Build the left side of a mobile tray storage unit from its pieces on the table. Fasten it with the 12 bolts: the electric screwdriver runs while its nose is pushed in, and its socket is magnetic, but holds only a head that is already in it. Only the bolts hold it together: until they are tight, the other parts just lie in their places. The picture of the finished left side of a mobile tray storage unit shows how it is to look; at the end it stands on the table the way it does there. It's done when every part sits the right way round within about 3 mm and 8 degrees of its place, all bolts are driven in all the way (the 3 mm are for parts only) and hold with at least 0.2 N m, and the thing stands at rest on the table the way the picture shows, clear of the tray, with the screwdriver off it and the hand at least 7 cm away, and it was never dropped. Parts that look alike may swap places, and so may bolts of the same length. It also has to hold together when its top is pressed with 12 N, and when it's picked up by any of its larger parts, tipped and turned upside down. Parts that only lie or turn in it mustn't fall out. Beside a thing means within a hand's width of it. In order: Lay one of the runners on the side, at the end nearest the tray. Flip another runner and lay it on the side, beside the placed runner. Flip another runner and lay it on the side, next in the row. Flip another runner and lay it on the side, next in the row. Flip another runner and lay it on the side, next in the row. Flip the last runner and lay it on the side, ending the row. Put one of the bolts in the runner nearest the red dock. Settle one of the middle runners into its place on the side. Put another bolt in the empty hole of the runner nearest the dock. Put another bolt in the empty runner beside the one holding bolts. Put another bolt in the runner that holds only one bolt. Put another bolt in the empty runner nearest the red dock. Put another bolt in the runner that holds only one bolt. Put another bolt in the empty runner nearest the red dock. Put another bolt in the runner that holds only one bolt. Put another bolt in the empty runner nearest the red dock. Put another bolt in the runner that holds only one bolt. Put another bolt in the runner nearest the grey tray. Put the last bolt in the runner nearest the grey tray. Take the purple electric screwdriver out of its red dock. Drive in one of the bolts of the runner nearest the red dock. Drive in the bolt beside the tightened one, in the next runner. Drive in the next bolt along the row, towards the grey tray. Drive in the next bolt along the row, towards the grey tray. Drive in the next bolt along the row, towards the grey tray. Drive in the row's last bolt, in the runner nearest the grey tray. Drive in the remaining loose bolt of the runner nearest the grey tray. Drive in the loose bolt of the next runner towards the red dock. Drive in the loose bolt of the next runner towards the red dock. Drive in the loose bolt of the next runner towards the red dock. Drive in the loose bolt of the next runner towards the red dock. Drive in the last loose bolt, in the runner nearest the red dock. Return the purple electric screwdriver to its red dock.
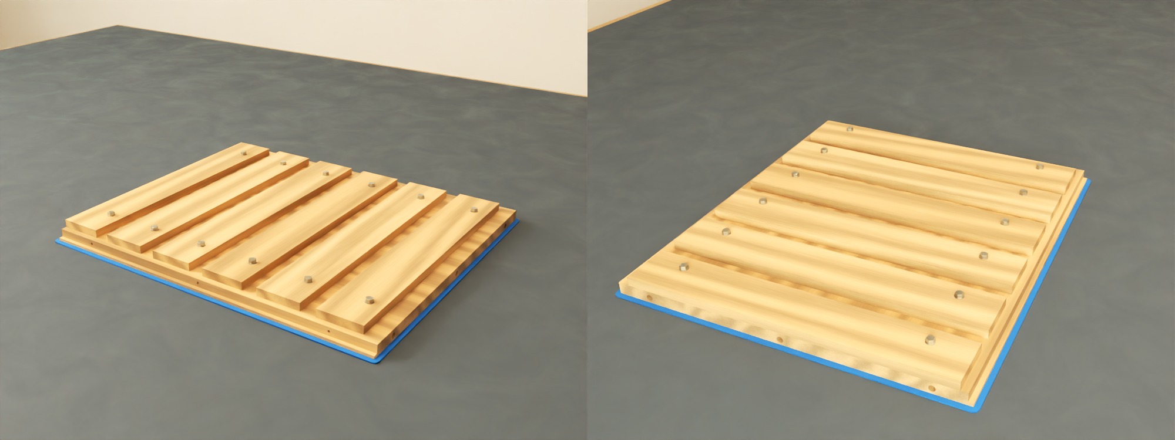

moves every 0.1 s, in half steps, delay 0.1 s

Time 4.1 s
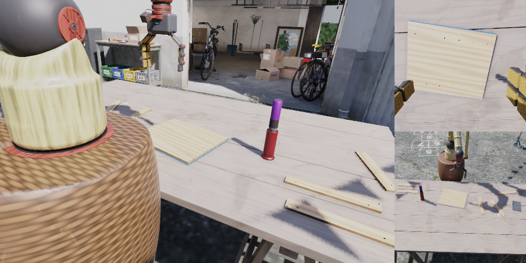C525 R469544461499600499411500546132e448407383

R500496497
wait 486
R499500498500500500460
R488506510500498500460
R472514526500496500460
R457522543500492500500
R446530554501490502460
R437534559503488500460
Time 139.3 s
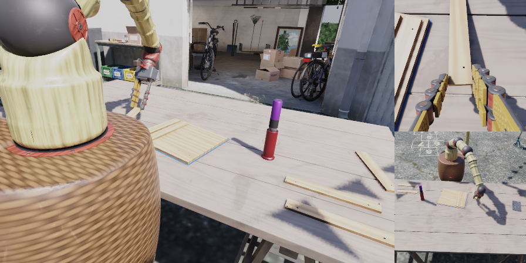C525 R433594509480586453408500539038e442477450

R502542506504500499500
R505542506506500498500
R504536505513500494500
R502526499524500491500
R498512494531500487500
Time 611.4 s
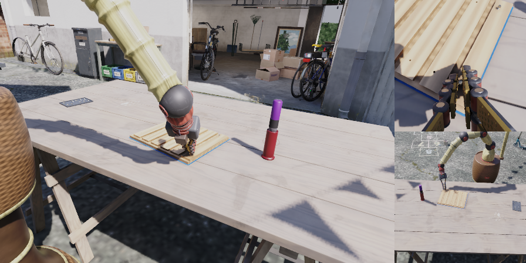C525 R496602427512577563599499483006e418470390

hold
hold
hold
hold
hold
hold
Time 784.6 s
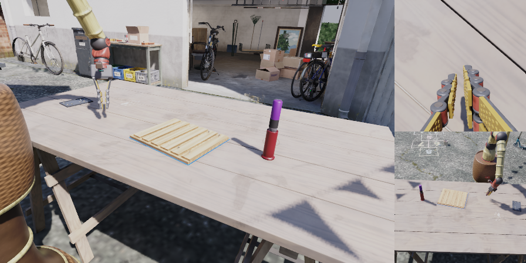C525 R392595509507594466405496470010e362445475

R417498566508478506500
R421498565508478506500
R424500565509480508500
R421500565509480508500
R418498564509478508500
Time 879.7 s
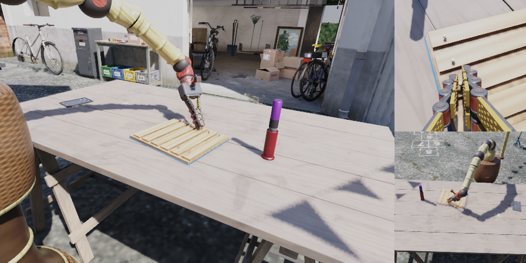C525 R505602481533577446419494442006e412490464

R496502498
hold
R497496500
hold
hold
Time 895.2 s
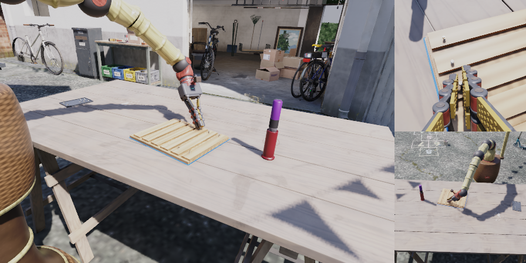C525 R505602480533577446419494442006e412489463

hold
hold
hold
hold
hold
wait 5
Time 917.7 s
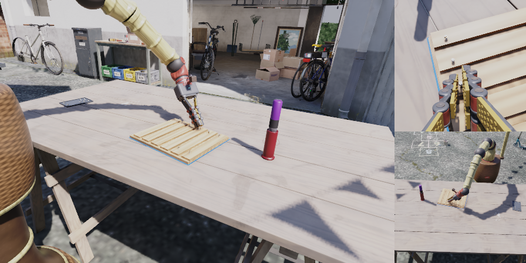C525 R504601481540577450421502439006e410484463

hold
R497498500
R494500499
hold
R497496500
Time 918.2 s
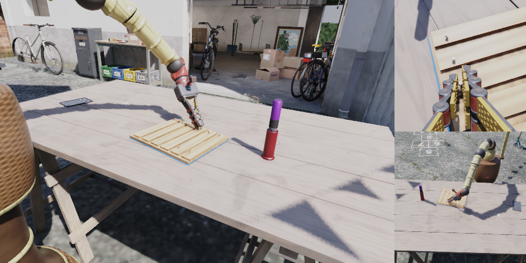C525 R504602481540577450421502439006e410484463

hold
hold
hold
hold
hold
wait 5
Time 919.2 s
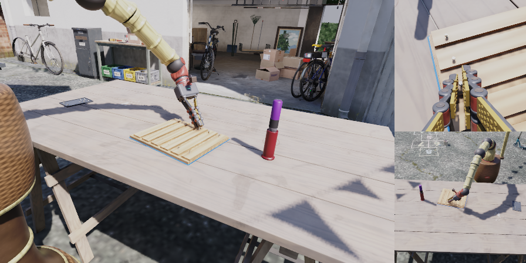C525 R504602482540577450421502439006e410484463

hold
hold
hold
hold
R496496498
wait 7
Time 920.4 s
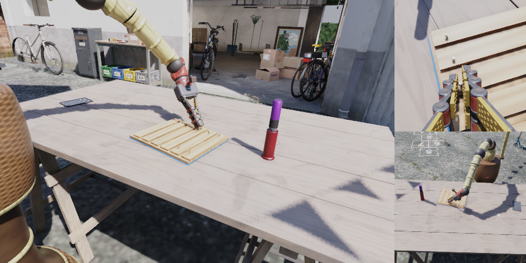C525 R504602481540577450421502439006e410484463

hold
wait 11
R496492498
hold
R499492498
hold
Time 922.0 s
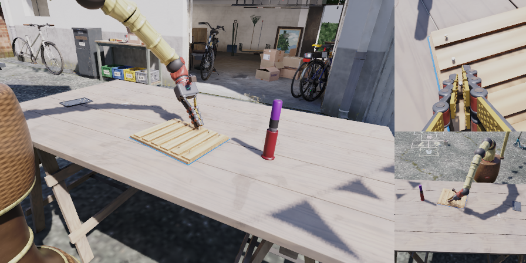C525 R503601481540577450421502439006e410484463

R499496498
R496500498
hold
R496498498
R497498497
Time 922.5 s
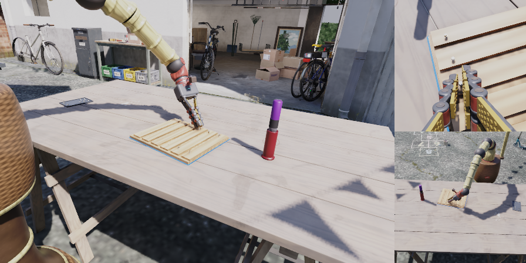C525 R504602481540577450421502439006e410484463

hold
R497500497
hold
hold
hold
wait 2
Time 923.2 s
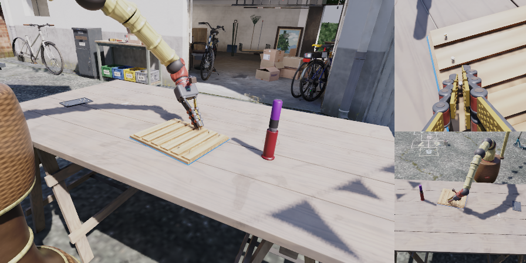C525 R504602481540577450421502439006e410484463

hold
hold
hold
hold
hold
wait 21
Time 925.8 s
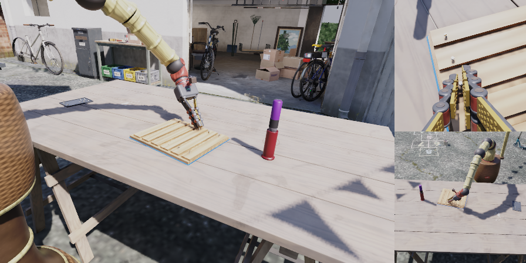C525 R504602481540577450421502439006e410484463

hold
hold
hold
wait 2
R496496498500500500515
R496496498500500500504
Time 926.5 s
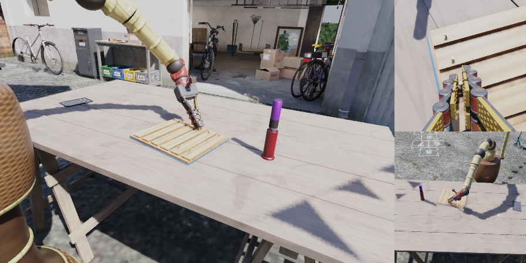C525 R504602481540577450421502439006e410484463

hold
hold
hold
hold
hold
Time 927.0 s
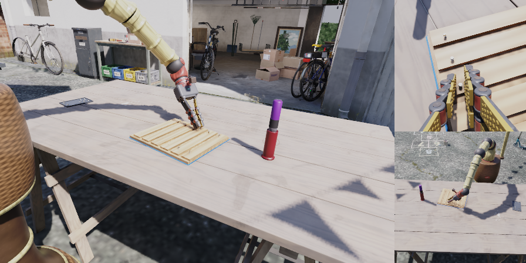C525 R503602481540577450421502439010e410484463

hold
hold
hold
hold
hold
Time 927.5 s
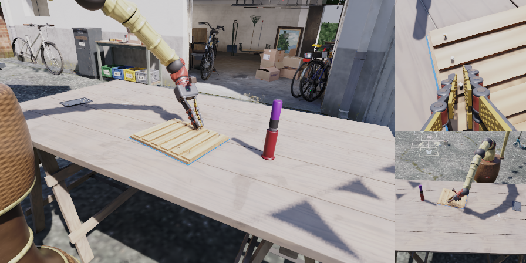C525 R503602481540577450421502439010e410484463

hold
hold
hold
hold
hold
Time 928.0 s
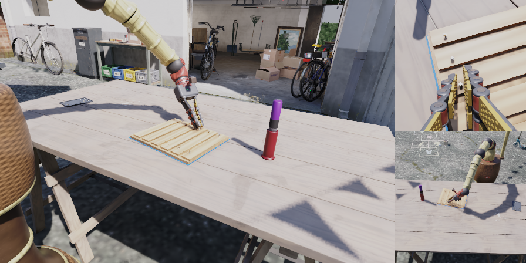C525 R503602481540577450421502439010e410484463

hold
hold
hold
hold
hold
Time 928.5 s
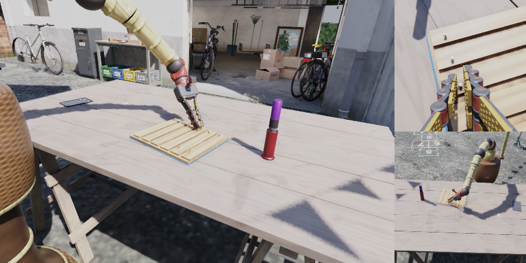C525 R503602481540577450421502439010e410484463

hold
hold
hold
hold
hold
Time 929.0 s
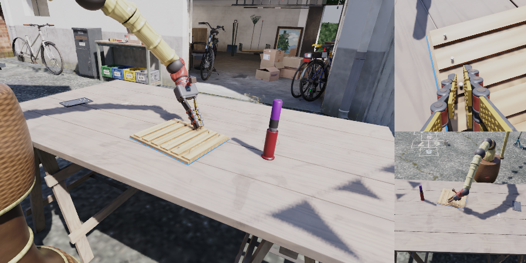C525 R503602481540577450421502439010e410484463

hold
hold
hold
hold
hold
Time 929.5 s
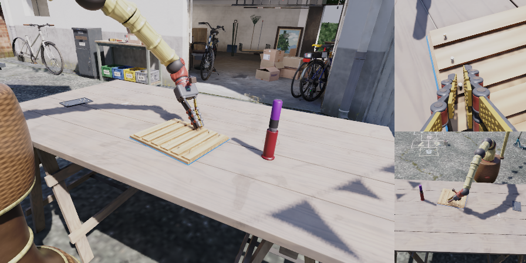C525 R503602481540577450421502439010e410484463

hold
hold
hold
hold
hold
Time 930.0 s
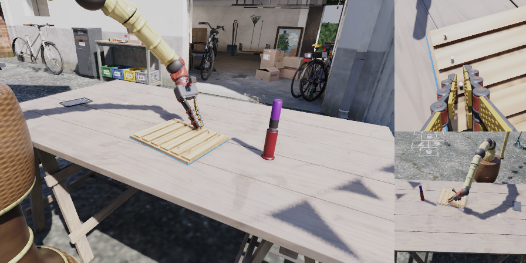C525 R503602481540577450421502439010e410484463

hold
hold
hold
hold
hold
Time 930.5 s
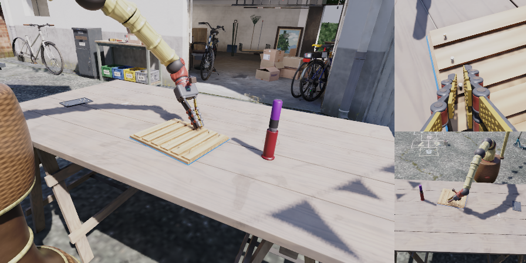C525 R503602481540577450421502439010e410484463

hold
hold
hold
hold
hold
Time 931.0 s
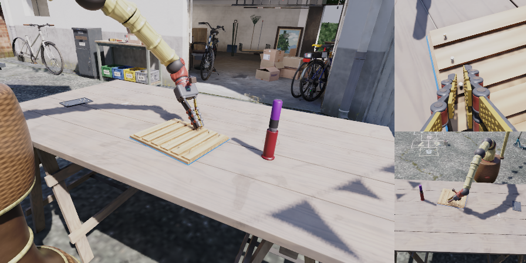C525 R503602481540577450421502439010e410484463

hold
hold
hold
hold
hold
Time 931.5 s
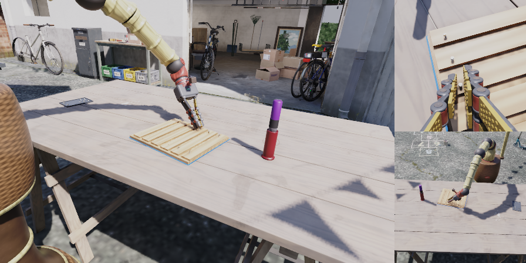C525 R503602481540577450421502439010e410484463

hold
hold
hold
hold
hold
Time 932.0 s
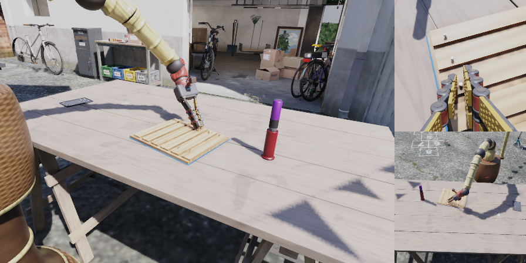C525 R503602481540577450421502439010e410484463

hold
hold
hold
hold
hold
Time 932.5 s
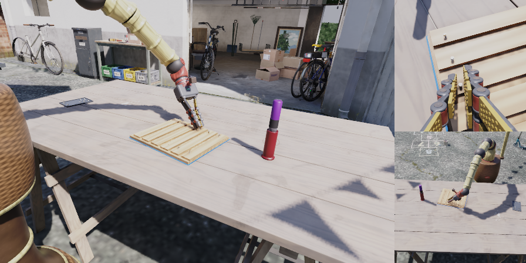C525 R503602481540577450421502439010e410484463

hold
hold
hold
hold
hold
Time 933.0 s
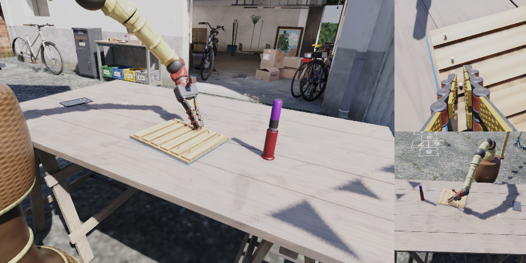C525 R503602481540577450421502439010e410484463

R494484502
R487470506
R467458517
R443458528
R423468542503500503500
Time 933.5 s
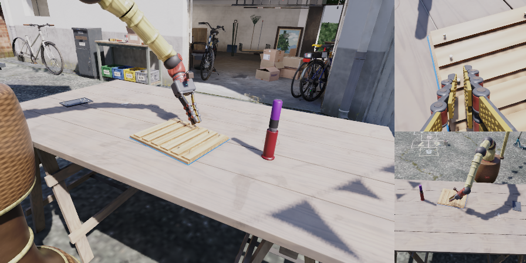C525 R501598483540577450421502439010e408479464

R412478551504500505500
R411486555505500506500
R411492555506500508500
R410498551508498509500
R409502546508498509500
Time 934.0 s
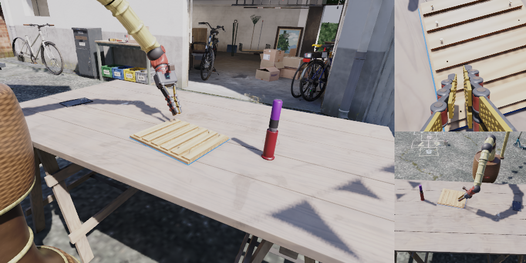C525 R479593496538580454421502438010e397469470

R407504548508500509500
R407502550508500509500
R407498553508498509500
R404498553508498509500
R402496551508498509500
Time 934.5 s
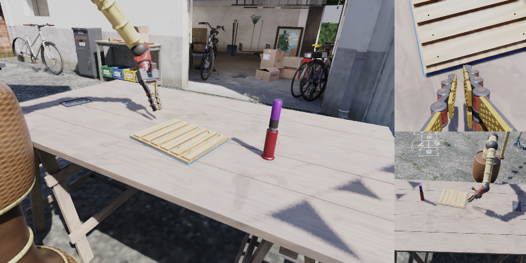C525 R452594511532586460423500437010e386463475

R402496551509498511500
R406496549509498511500
R408496549508498509500
R409496546508500509500
R407496548508500509500
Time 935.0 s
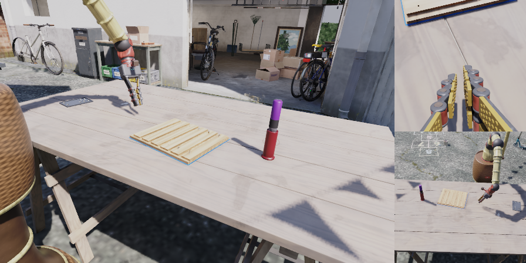C525 R427594524527591467424499435010e374458480

R411500549509498511500
R412504551507498512500
R411504549506498511500
R410504548508498509500
R407502548509498511500
